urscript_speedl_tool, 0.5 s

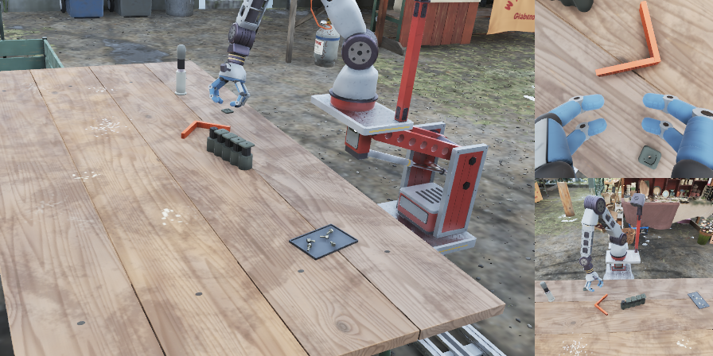R -95 716 2046, -16 93 -34, -90 0 43, 47, tips 18 -32 131, 18 32 131, -18 32 131, -18 -32 131. Base. Camera 1544, 3 44 90, 100 -7 0

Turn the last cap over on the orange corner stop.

speedl(in_tool([-0.176, 0.095, -0.010, -0.28, 0.06, 0.68]), a=5)
rq_move(159)
set_thumb([0.000, 0.000, 0.000])
set_index([0.000, 0.000, 0.000])
set_middle([0.000, 0.000, 0.000])
set_ring([0.000, 0.000, 0.000])
set_base([0.000, 0.000, 0.000])
